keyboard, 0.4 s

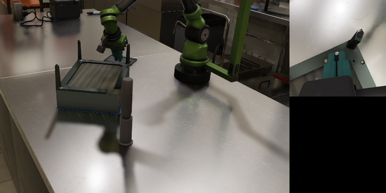R -86 488 1346, 16 88 45, 94 0 -33, 6. Camera 604, 2 44 90, 100 -5 0

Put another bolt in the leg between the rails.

> d1 f5 s4 i1 l1 x6
